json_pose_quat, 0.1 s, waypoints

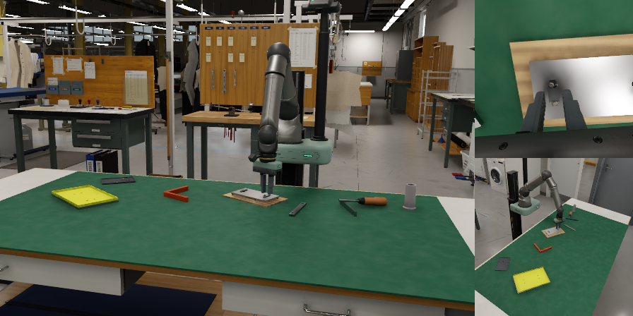R 522 -8 44, 0 0 -100, -44 -90 0, 22. Base. Camera 2296 301 532, -95 -23 -20, -24 97 1
{"arm": {"position": [0.522, -0.008, 0.044], "rotation": [0.001, -0.974, 0.226, 0.001], "gripper": 0.022}, "base": [0.000, 0.000, 0.000]}

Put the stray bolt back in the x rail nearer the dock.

{"arm": {"position": [0.522, -0.008, 0.031], "rotation": [0.000, -0.975, 0.223, 0.001], "gripper": 0.031}}
